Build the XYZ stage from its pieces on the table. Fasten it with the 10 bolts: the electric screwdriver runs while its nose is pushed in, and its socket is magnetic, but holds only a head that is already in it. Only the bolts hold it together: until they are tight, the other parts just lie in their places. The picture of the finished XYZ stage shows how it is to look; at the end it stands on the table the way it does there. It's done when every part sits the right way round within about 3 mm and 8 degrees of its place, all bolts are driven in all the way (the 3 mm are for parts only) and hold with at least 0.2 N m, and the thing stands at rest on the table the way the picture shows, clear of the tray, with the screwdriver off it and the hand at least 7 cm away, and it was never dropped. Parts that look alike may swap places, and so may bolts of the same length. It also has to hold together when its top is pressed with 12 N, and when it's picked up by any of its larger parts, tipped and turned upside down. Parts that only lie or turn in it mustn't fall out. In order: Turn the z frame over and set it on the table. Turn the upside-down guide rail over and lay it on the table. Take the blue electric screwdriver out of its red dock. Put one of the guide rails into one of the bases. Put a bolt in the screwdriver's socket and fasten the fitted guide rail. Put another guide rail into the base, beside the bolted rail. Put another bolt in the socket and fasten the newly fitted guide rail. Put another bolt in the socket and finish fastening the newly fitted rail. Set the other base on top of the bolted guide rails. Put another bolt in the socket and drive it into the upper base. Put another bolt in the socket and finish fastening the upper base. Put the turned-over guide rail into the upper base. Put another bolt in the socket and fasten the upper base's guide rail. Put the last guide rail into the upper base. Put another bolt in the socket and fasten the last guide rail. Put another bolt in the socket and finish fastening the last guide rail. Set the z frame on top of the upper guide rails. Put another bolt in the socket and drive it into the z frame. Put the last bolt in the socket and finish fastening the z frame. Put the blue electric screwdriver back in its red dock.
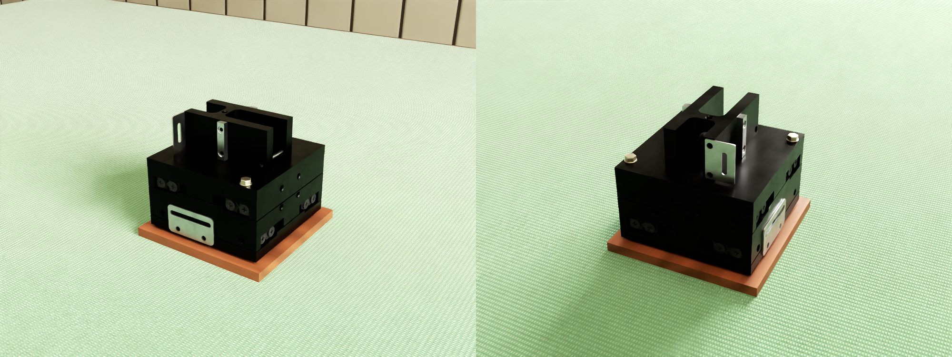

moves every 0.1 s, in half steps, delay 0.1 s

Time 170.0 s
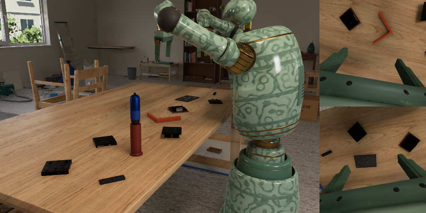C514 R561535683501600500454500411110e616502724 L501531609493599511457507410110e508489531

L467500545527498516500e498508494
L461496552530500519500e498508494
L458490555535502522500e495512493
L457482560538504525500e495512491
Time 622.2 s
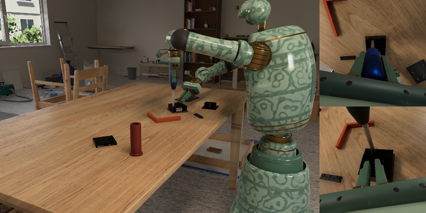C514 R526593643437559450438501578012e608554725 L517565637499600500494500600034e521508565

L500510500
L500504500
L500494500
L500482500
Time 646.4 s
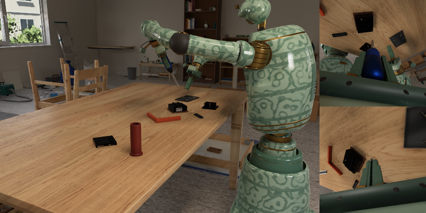C514 R538582678458584466531549581002e621538737 L509543635540585533487469594034e520511555

R491476438530430555500
R491476438533432556500e486496496
R491480439531440553500
R487486445527450546500
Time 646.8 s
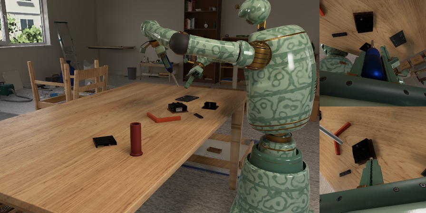C514 R536578665447573458469529590002e619539737 L509543635540585533487469594034e520511555

R481496452521462537500
R477510457515476524500
R475520466509488514500
R476524474
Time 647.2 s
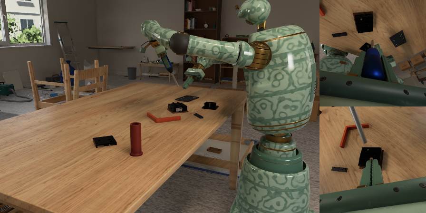C514 R532577655441565452439503579002e614540734 L509543635540585533487469594034e520511555

R481520483
R488514489
R494506494
R499502496
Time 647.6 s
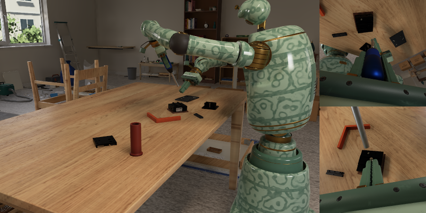C514 R527582651440565452438500578002e609543730 L509543635540585533487469594034e520511555

hold
hold
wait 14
R500496500
R499492498
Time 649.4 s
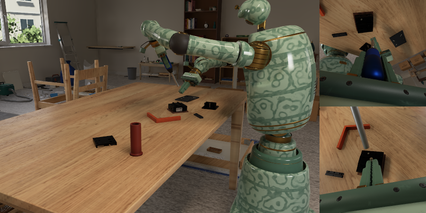C514 R527582650440565452438500578002e609543730 L509543635540585533487469594034e520511555

R499486496
R497480492
R497478491
R494478489
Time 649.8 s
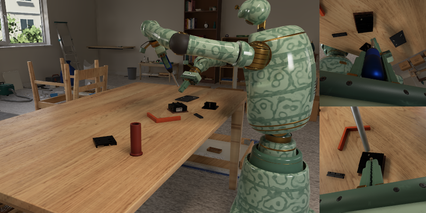C514 R527580650440565453438500578002e608542729 L509543635540585533487469594034e520511555

R493480492
R494482494
R494486496e492486496
R494486496
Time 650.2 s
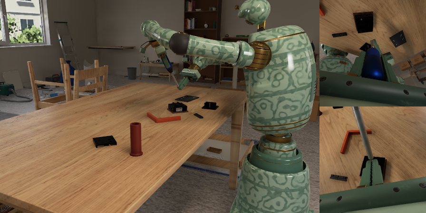C514 R525576648441565453438501578002e606540728 L509543635540585533487469594034e520511555

R496486495
R496488495
R497488497
R499488496
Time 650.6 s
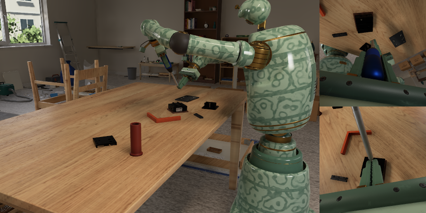C514 R524575648441566453438501579002e605538728 L509542635540585533487469594034e521511555

R501490497
R502494499
R502498499 L504504501
R504502501
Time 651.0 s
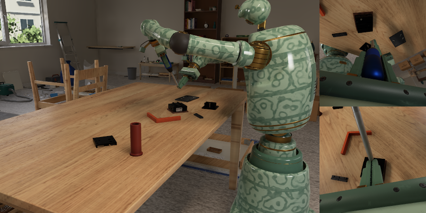C514 R524575648441566453438501579001e605538728 L509542635540585534487469594034e520511555

R504502501
hold
hold
hold
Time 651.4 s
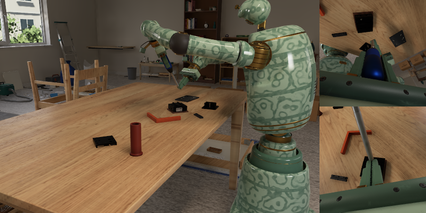C514 R525576648441565453438500578001e606539728 L509543635540585534487469594034e520511555

hold
hold
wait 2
R502496499
R499494498
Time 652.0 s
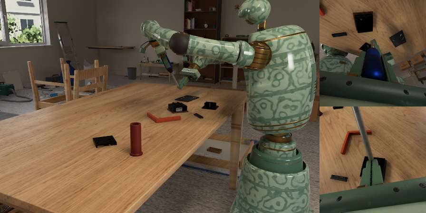C514 R525576648441565453438500578001e606539728 L509543635540585534487469594034e520511555

R499490496
R496488495
R496486495
R496488495
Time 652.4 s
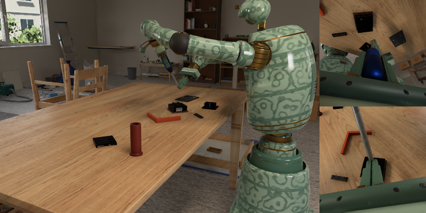C514 R525575648441565453438501579001e605539728 L509543635540585534487469594034e520511555

hold
hold
R501494497
R503498497
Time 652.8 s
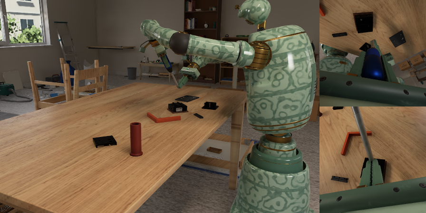C514 R524574648441565453438500579002e605538728 L509543635540585534487469594034e520511555

R504500499
R504502501
R504502501
hold
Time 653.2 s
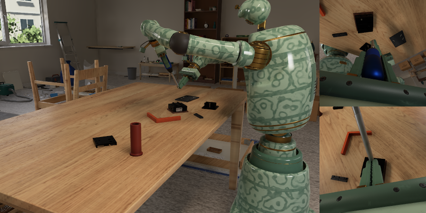C514 R525575648441565453438500578002e605539728 L509543635540585533487469594034e520511555

R502500499
hold
hold
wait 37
R502500499500500500515
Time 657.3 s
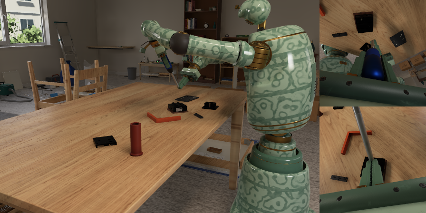C514 R525575648440565453438500578002e606539728 L509543635540585533487469594034e520511555

R502500499500500500510
hold
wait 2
R503496501
R508492506
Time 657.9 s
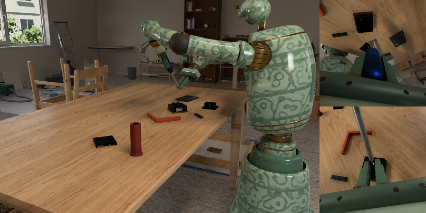C514 R525575648440565452438500578012e606539728 L509543635540585533487469594034e520511555

R515486512
R519482517500496500500
R520488521498492501500
R518500528498486501500
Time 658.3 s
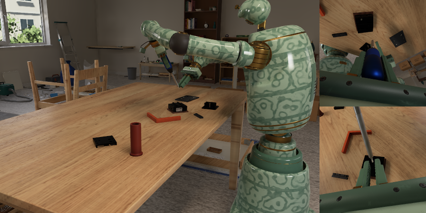C514 R527573650441565452437500578012e608538730 L509543635540585533487469594034e520511555

R514516533496476501500 L507500502497500503500
R508526535497470503500 L517502505494500506500
R503532533495470504500 L528506507490500514500
R499528526494474506500 L537512508486500520500
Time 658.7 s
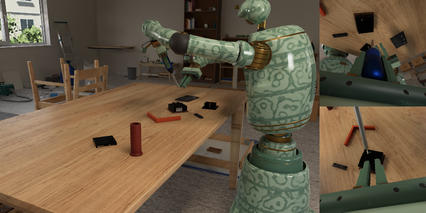C514 R530576657448563442426501567012e614538734 L511544636538587531488471595034e520511555

R500520517494480506500 L544516512481500524500
R501512510497486503500 L548516515478500527500
R502504506 L549516512478500527500
L549514512478500527500
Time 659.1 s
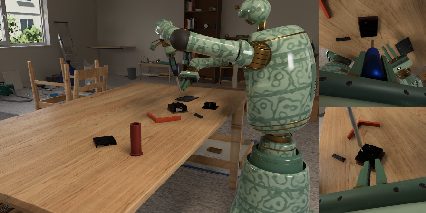C514 R529581661456559433417501556012e617543734 L519548638522595519492482598034e521507558

L544516512479500524500
L540516511483500523500
L531518508487500517500
L521520505491500510500
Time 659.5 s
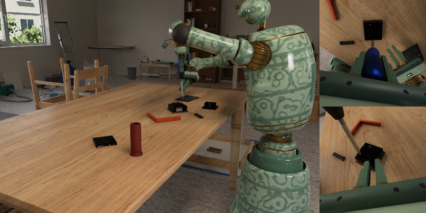C514 R530581661456559432416501555012e616543734 L528552641504600505494496600034e523502567

L511522502495500504500
L506520498
L503514497
L503506497
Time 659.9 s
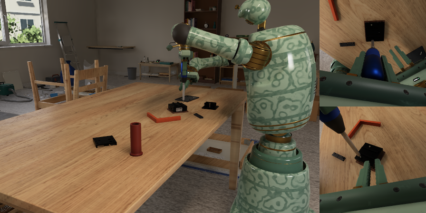C514 R529581661456559432416501555012e616543734 L531557642499600500494500600034e523502570

hold
L502498499
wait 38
L499498498
L499500498
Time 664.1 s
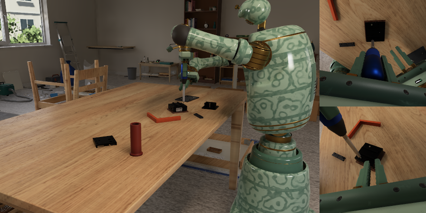C514 R530581661456559432416501555012e616543734 L531558642499600500494500600034e523503570

L499502498
L502502499
L502504499
L502504499
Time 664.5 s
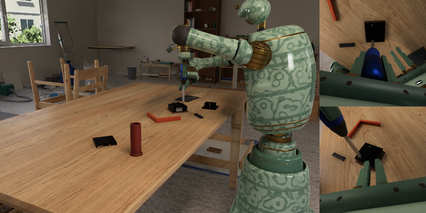C514 R529581661456559432416501555012e616543734 L531559642499600500494500600034e523504570

L502504499
L502504499
L502504499
L502496499
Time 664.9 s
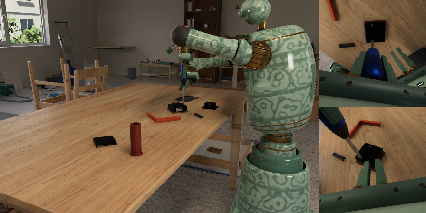C514 R530581661456559432416501555012e616543734 L531560642499600500494500600034e523504570

hold
hold
hold
hold
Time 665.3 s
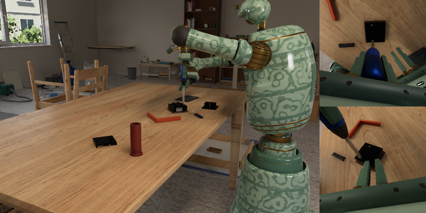C514 R529581661456559432416501555012e616543734 L531560642500600500494500600034e523504570

hold
L499498498
hold
L501500497
L503500497
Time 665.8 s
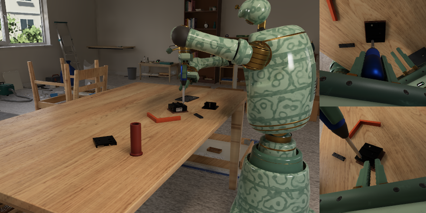C514 R530581661456559432416501555012e616543734 L531560641500600500494500600034e523504570

L504502499
L504500501
hold
L503496501
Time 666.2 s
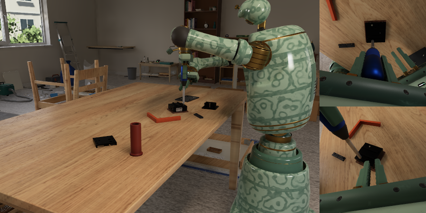C514 R529581661456559432416501555012e616543734 L531561641499600500494500600034e522505569

L501498502
L499500503
L499500503
L498500501
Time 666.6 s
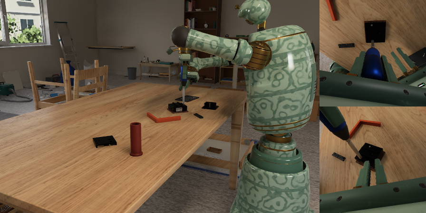C514 R529581661456559432416501555012e616543734 L531561642500600500494500600034e523505570

hold
L499500496
hold
L502500499
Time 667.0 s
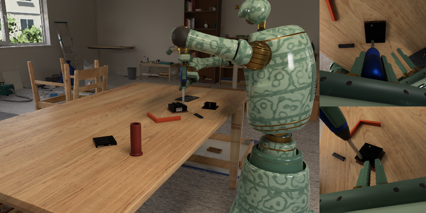C514 R530581661456559432416501555012e616543734 L530562641500600500494500600034e522505570

L504498501
hold
hold
hold
